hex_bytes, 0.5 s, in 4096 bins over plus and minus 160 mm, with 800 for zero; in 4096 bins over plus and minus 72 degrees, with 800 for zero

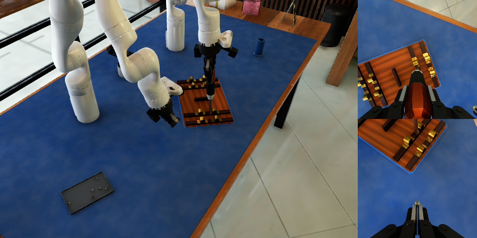R -29 748 757, 25 94 24, 68 0 -73, 2. L 119 655 914, 10 99 -3, -23 -1 -97, 30. Camera 1617, 0 70 72, 100 0 0

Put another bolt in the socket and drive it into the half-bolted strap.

800800800800800800FFF55378F8627B09E97FFFF3
